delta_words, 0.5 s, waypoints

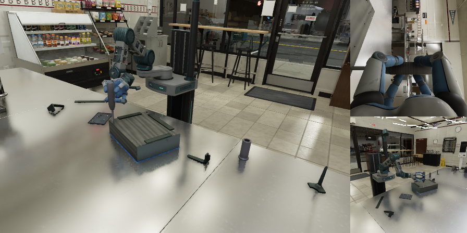R -284 373 1035, -9 1 -100, -72 -70 6, 42, tips 0 -31 155, 31 0 155, 0 30 155, -30 0 155. Base. Camera 1358, 2 41 91, 100 -5 0

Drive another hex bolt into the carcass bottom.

R down 5 tipaway 0 close 15t501518493i468501483m505467481r530500484
